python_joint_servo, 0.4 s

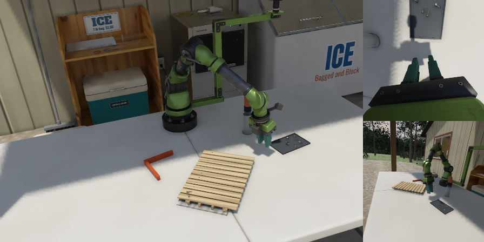R joints -2 41 34 93 -24 62 83, 384 250 823, -15 22 -96, 91 40 -5, 26. Camera 1477 -346 1622, -85 20 -49, 27 96 -8
arm.servo_j([-0.028, 0.715, 0.594, 1.629, -0.418, 1.076, 1.451])
arm.gripper.move(0.026)

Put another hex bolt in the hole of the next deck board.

arm.servo_j([0.061, 0.753, 0.744, 1.830, 0.010, 0.555, 1.836])
